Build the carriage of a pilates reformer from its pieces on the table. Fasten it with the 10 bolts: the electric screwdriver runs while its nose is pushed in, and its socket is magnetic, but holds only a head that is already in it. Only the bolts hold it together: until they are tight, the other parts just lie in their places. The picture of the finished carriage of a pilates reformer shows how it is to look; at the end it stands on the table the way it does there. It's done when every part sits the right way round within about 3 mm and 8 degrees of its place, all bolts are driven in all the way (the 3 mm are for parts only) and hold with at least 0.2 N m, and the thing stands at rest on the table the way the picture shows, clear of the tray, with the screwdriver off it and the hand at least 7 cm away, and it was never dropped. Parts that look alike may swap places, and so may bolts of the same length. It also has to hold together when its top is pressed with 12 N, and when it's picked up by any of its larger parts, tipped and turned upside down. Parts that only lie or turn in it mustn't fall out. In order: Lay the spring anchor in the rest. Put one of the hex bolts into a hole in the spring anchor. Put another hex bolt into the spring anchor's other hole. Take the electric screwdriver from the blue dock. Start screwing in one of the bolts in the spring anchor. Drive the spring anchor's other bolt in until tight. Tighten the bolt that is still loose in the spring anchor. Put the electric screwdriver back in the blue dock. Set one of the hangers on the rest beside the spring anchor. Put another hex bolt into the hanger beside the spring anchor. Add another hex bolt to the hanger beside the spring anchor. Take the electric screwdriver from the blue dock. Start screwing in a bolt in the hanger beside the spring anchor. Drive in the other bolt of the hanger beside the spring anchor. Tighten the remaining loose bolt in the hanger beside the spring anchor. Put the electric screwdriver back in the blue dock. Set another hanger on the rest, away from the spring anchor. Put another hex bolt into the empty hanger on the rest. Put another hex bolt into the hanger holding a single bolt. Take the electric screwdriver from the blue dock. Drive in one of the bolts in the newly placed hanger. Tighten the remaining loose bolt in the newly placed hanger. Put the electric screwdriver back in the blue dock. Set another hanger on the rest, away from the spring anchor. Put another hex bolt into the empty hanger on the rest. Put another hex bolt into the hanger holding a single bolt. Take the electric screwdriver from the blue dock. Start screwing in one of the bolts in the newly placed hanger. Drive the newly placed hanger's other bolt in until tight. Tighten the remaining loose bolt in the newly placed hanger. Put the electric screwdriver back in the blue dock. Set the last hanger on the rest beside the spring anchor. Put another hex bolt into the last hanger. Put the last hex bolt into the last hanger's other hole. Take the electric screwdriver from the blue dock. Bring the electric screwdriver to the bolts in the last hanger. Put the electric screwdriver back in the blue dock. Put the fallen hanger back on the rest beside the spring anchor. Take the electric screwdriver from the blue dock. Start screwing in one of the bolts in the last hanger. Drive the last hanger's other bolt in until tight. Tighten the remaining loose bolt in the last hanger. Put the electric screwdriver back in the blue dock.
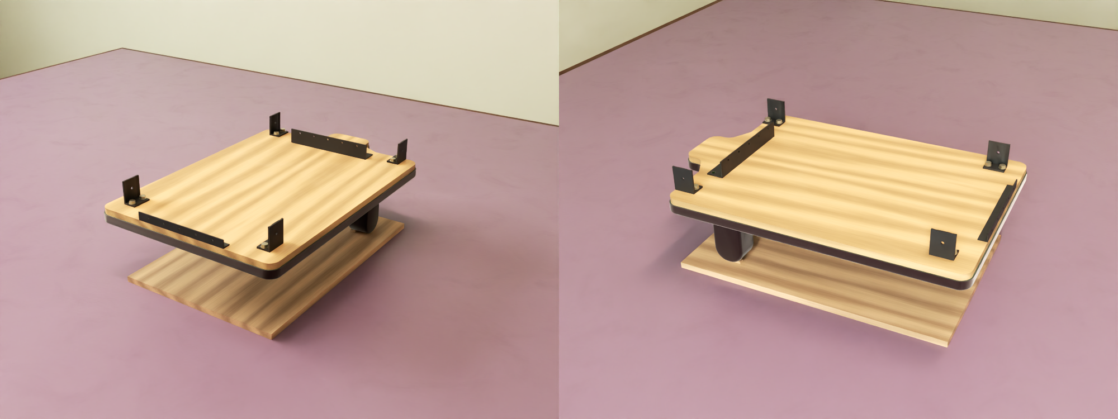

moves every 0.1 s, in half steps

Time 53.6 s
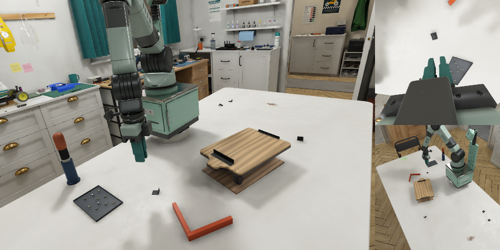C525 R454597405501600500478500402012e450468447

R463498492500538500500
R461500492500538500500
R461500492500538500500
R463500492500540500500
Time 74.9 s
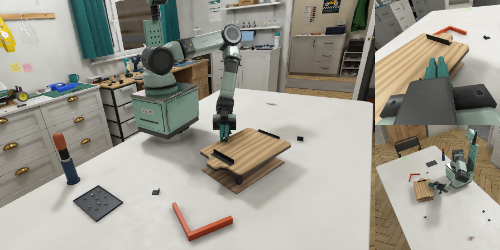C525 R525606444484524404401500517006e547523544

hold
R500500500
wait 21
R500498500
R501490494508500499500
R499482488518500498500
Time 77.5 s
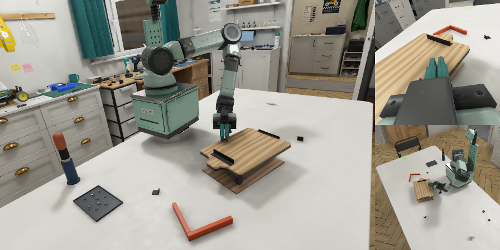C525 R526605444484528405401500517006e547522543

R498482482526500497500
R498484478533500495500
R498488476537500493500
R498492476539500494500
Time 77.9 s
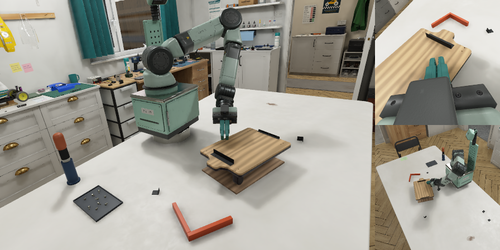C525 R525602440486547413401500516006e546507535

R498494478537500495500
R498494478537500495500
R498494478537500493500
R498496478537500493500
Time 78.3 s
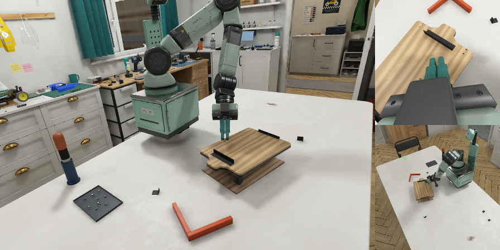C525 R525600434489572431401500517006e542488514

R500498478537500495500
R500498476537502495500
R498498478535506493500
R496500480533508493500
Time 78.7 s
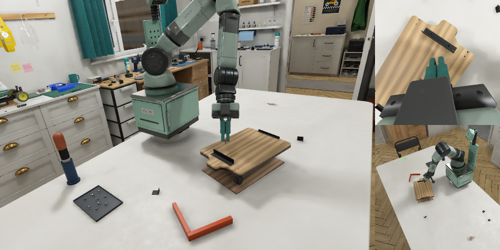C525 R524600430491587452402500519006e533476495

R496500480535510493500
R496500480535512493500
R498500480535514491500
R498502482533514491500
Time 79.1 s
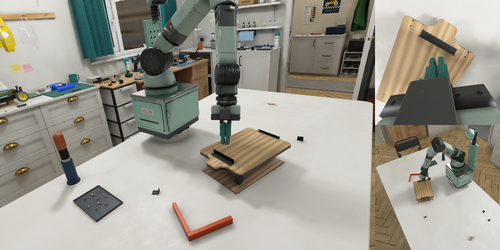C525 R523600425493597475404500528006e526473482

R496502482533514489500
R496502482531514489500
R496500476527518491500
R495498467521524492500
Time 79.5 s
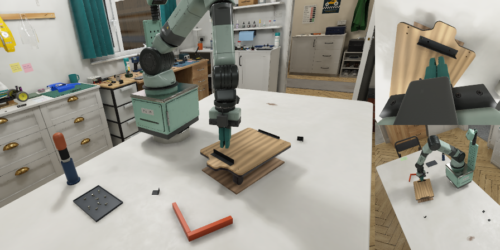C525 R523600421499600497408500540006e521474470

R494498461511530495500
R496500457502534498500
R496506457500532500500
R494508459500530500500
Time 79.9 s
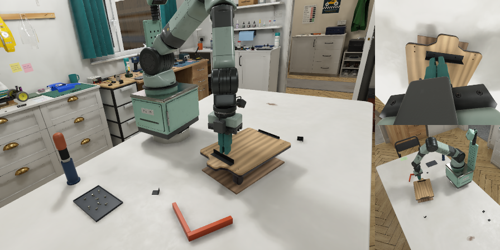C525 R521601412500600500420500560006e521478464

R493514469500524500500
R496516480498514500500
R499512490498506500500
hold
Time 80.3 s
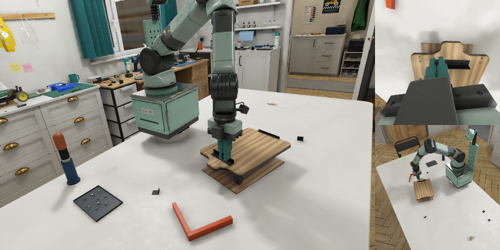C525 R521603408500600500426500567006e522482461

hold
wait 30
R500502500
R500508502502502500500
R502514502
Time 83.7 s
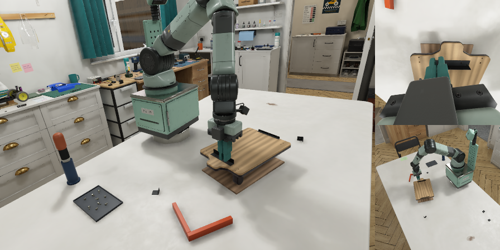C525 R521604408500600500426500568006e523483461

R502514502
R502514502
R500510502
R500508502
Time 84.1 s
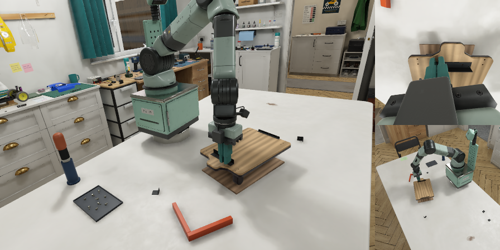C525 R521607409500600500426500568006e523484460

hold
hold
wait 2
Re487492493
hold
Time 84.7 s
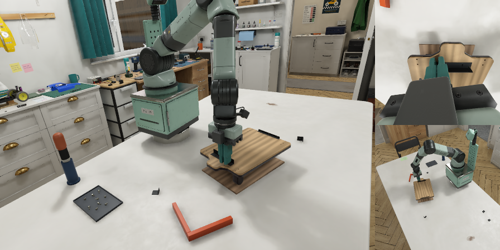C525 R521607409500600500426500568006e522484459

R500500500
R500502500502500498500
R500504500
hold
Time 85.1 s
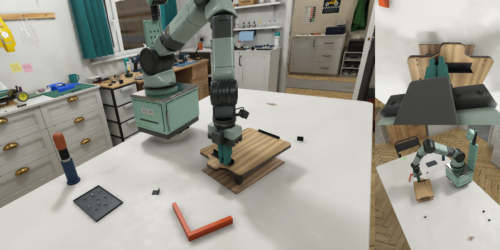C525 R521607409501600501426500568006e521484457

R502504500
R500504500
hold
hold
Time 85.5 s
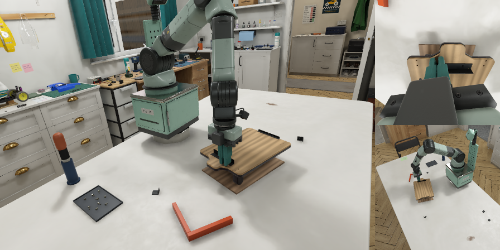C525 R521608409501600501426500568006e521484457

hold
hold
Re494498497
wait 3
R500502500
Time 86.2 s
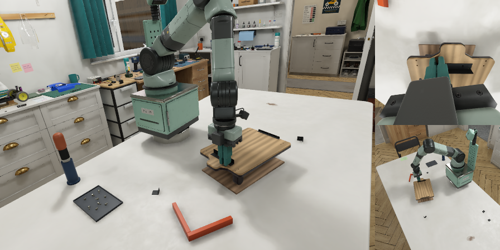C525 R521608409501600501426500568006e520484457

hold
R500504500500500500514
R500502500500500500505
hold
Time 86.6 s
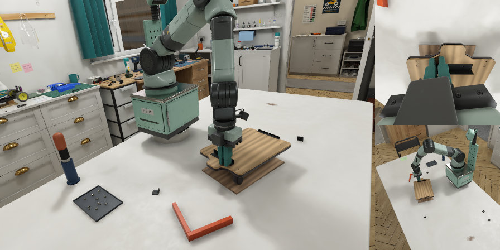C525 R521609409501600501426500568016e521484456

hold
hold
hold
R500496500
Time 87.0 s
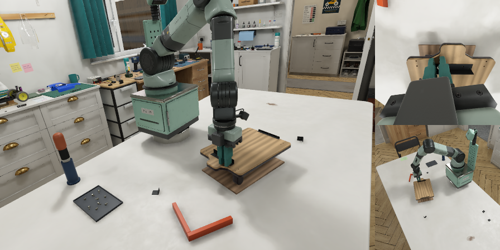C525 R521609409501600501426500568011e521484456

R500490500
R500480500
R498466498
R498466496
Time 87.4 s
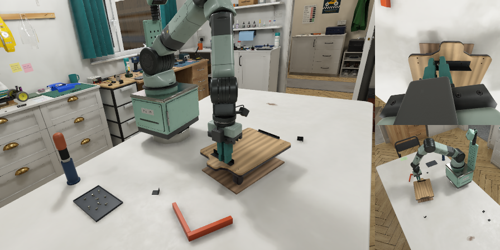C525 R521605409501600501426500568011e520482458

R498480498
R500494500
hold
hold
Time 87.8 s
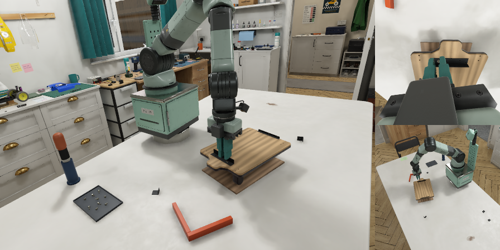C525 R521602409501600501426500568011e519480460

Re483492488
hold
hold
hold
hold
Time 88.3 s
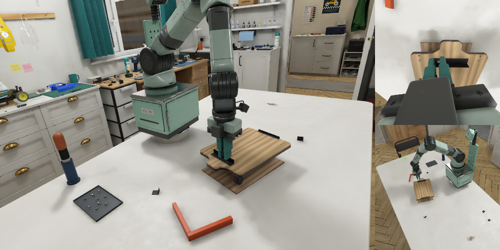C525 R520602409501600501426500568011e517479458

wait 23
R494500499500502502500
R468500497498508504500
R440502496495514506504
R412506494491520507500
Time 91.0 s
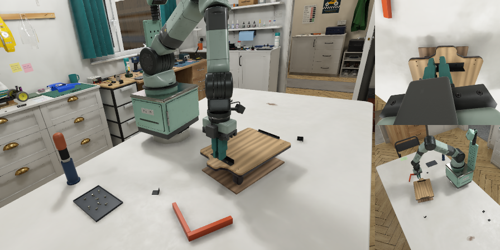C525 R514602408498600500430499572011e516478458

R396512494491526507500
R388516491493526509497
R387516489493526511500
R385516489493526511500
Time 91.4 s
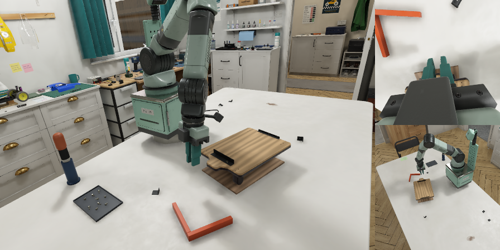C525 R492605407491599495445499583012e510478452

R389514489493526511500
R392516490493526511500
R392520492495526512500
R392522492495526512500
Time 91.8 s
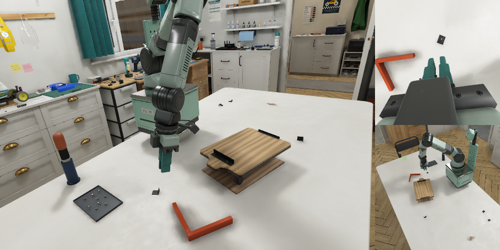C525 R468609405482598493462500592012e502481444

R392522492495526514500
R388524491495528514500
R392524490497526512500
R391524488497526512500
